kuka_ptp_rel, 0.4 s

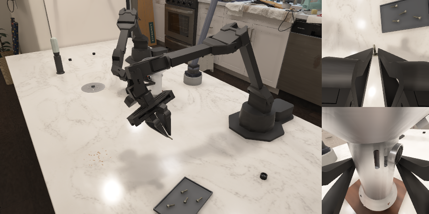R joints 47 44 86 89 80 -129, 262 35 83, -64 76 -13, 77 64 -1, 60. L joints 8 30 69 -19 102 105, 492 475 134, -30 37 -88, 95 17 -25, 8. Camera 831 974 565, -47 -73 -49, -84 54 0

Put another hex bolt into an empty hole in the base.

R: GRIP(56.3)
L: PTP_REL {A1 7.31, A2 -8.66, A3 5.14, A4 8.87, A5 1.75, A6 -12.44}
L: GRIP(3.8)
